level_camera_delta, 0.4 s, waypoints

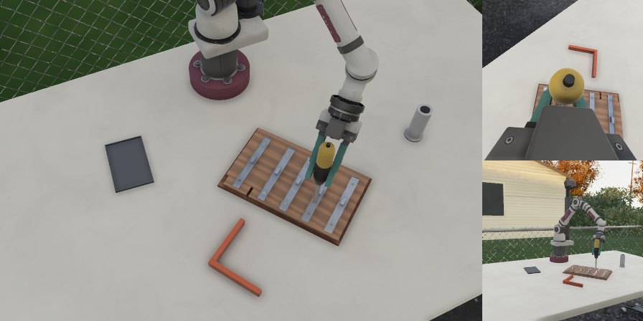R 165 905 570, -29 78 -56, -89 0 46, 32. Camera 1071, 0 83 56, 100 0 0

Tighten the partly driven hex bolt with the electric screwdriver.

R535499564501503500468
